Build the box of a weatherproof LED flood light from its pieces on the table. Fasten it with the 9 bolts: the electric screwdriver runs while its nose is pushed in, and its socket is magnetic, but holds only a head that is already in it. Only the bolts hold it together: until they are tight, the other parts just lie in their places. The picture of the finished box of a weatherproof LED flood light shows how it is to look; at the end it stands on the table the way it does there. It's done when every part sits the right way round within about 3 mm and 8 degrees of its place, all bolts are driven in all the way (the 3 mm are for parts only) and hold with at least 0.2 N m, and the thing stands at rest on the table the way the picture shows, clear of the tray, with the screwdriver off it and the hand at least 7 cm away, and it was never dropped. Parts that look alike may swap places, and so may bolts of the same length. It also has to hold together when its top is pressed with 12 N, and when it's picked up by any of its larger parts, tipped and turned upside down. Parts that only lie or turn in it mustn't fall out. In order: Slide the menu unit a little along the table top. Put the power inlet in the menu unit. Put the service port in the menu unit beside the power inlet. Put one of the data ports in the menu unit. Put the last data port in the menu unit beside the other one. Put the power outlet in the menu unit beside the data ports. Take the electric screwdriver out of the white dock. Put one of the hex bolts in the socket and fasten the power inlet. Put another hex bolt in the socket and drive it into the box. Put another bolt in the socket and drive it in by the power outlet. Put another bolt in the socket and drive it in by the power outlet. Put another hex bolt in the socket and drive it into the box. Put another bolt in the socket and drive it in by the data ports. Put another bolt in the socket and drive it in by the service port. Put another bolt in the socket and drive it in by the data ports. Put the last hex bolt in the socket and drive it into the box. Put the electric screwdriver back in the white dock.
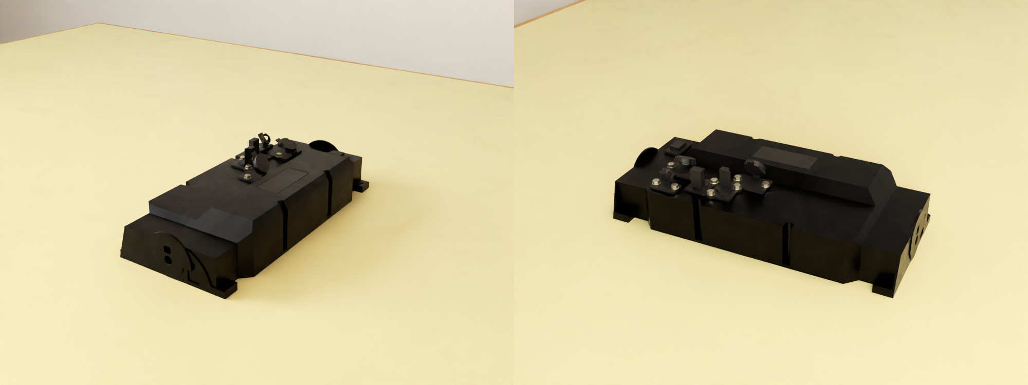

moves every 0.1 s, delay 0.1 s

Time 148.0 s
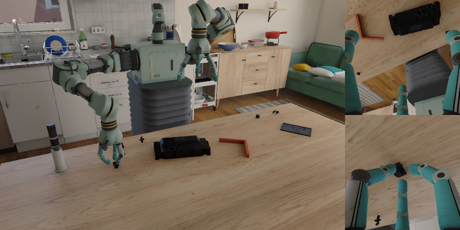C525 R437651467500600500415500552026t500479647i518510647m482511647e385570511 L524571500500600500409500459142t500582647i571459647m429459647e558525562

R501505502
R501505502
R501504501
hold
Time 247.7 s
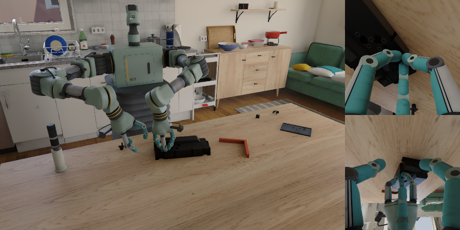C525 R461633472541589519505477597064t500460647i535520647m465520647e373573489 L490648484512599505501505400004t500507644i510496645m489496646e527570534

L503486502497499511500
L504488503497499515500
L504491503496499516500
L504493503497499514500
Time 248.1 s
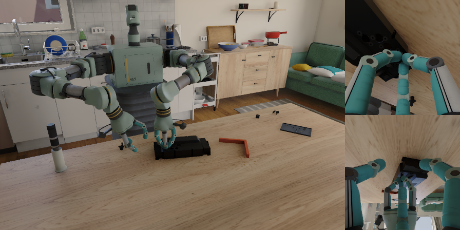C525 R461633472541589519505477597064t500460647i535520647m465520647e372573489 L491644484502600502501502400004t500507645i511497645m489496646e534570537

L503495502497499510500
L501497502499500505500
hold
hold
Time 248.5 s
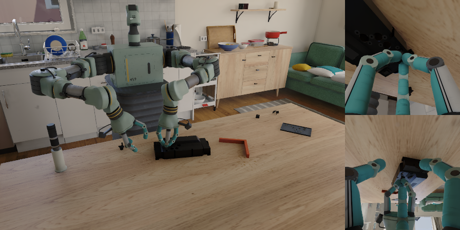C525 R461633472541589519505477597064t500460647i535520647m465520647e372573489 L492643485488599499502499400004t500507645i511497645m489496646e542572540

hold
hold
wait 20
Lm507503497
hold
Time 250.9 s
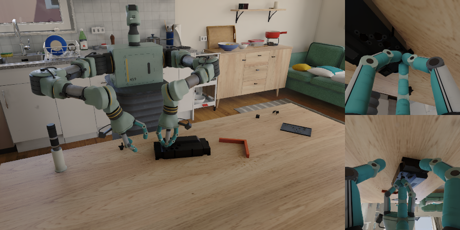C525 R461633472541589519505477597064t500460647i535520647m465520647e372573489 L492643485488599499502499400004t500507645i511497645m489496646e542572540

hold
hold
Lt500499499
Lm508502496
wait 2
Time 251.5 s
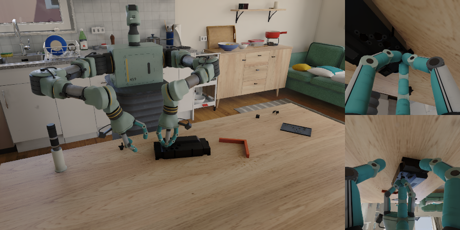C525 R461633472541589519505477597064t500460647i535520647m465520647e372573489 L492643485488599499502499400004t500507644i510497645m489497646e542572540

Lt500499500
Li495501499
hold
hold
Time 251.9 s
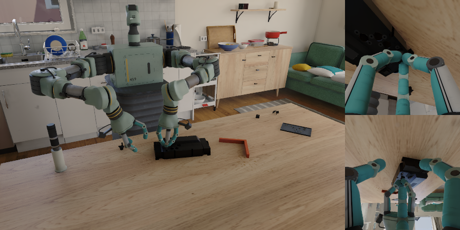C525 R461633472541589519505477597064t500460647i535520647m465520647e372573489 L492643485488599499502499400004t500507645i510497645m489497646e542572540

Lt500498499
hold
hold
Lm508503496
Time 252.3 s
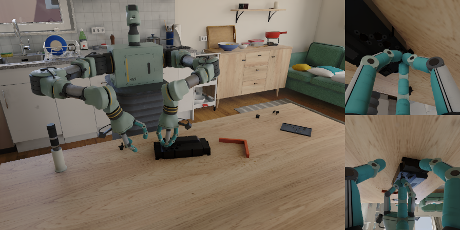C525 R461633472541589519505477597064t500460647i535520647m465520647e372573489 L492643485488599499502499400003t500507645i510497645m489496646e542572540

hold
Li494500498
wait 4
Li494499498
hold
hold
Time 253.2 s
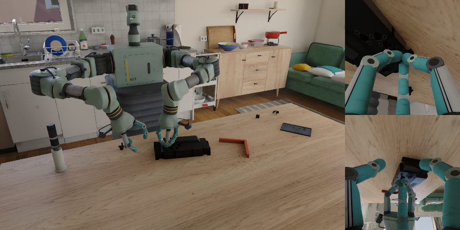C525 R461633472541589519505477597064t500460647i535520647m465520647e372573489 L492643485488599499502499400003t500507645i510497645m489497646e542572540

Lt500499500
hold
hold
Li495500498
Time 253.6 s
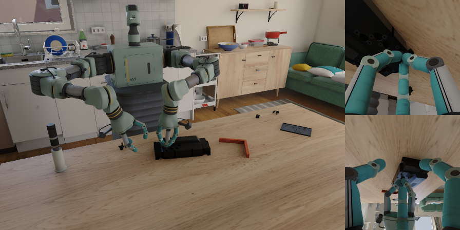C525 R461633472541589519505477597064t500460647i535520647m465520647e372573489 L492643485488599499502499400003t500507645i510497645m489497647e542572540

Lt500499499
hold
hold
Lt500498499i494500498
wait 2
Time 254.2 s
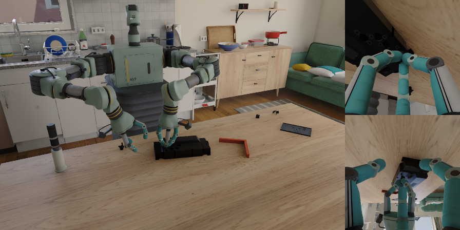C525 R461633472541589519505477597064t500460647i535520647m465520647e372573489 L492643485488599499502499400003t500507645i510497645m489497646e542572540

Lm508504496
hold
hold
L500499502499499501500m509503496
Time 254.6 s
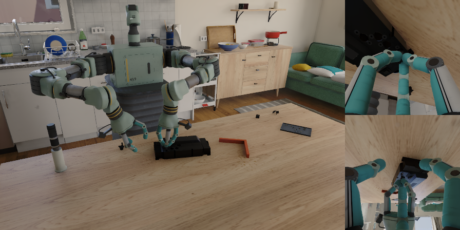C525 R461633472541589519505477597064t500460647i535520647m465520647e372573489 L492643485488599499502499400003t500507645i510497645m489497647e542572540

L500500502497499501500
L501501503495498502500
L502502503494498502500
L502502503494498502500
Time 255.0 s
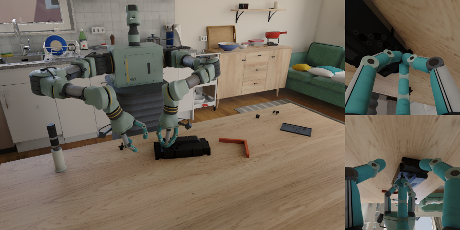C525 R461633472541589519505477597064t500460647i535520647m465520647e372573489 L491643485487599496503497400003t500507645i510497645m489497647e543573541

L502501503494498502500m509503495
hold
L501499502
hold
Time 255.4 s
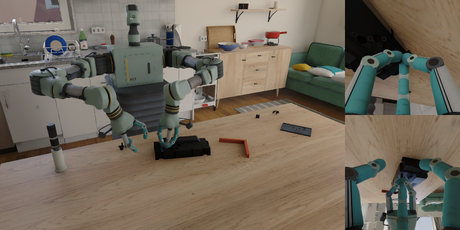C525 R461633472541589519505477597064t500460647i535520647m465520647e372573489 L492644485485598490506490401003t500507645i510497645m489497647e547575543

hold
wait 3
Lt500499500
hold
hold
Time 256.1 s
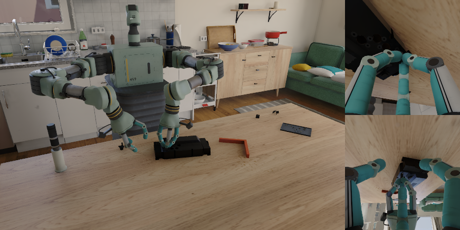C525 R461633472541589519505477597064t500460647i535520647m465520647e372573489 L492644485485598489506490401003t500507645i510497645m489497647e547575544

Lt500498499
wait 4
Li495500498
hold
hold
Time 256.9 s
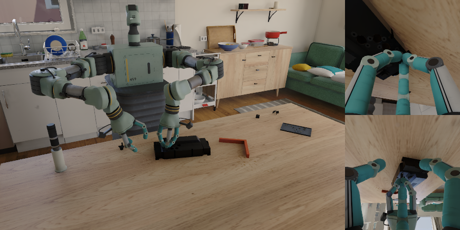C525 R461633472541589519505477597064t500460647i535520647m465520647e372573489 L492644485485598489506490401003t500507645i510497645m489497647e547575544

hold
hold
hold
hold
hold
hold
Lm510503495
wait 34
Li495500499
hold
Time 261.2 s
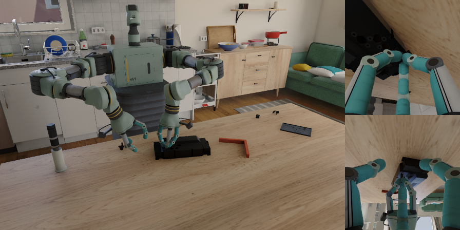C525 R461633472541589519505477597064t500460647i535520647m465520647e372573489 L492644485485598489506490401003t500507645i510497645m489497647e547575544

hold
hold
Li495500498
hold
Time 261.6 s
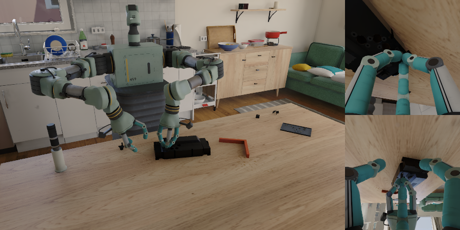C525 R461633472541589519505477597064t500460647i535520647m465520647e372573489 L492644485485598489506490401003t500507645i510497645m489497647e547575544

hold
L500500502
hold
L500501502
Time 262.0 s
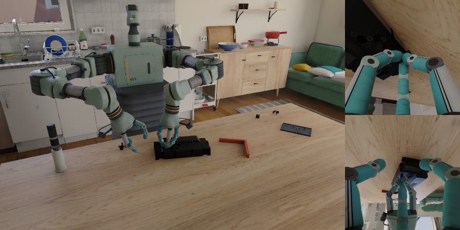C525 R461633472541589519505477597064t500460647i535520647m465520647e372573489 L492644485485598489506490401003t500507645i510497645m489497647e547575544

L500501502
hold
hold
L501500502
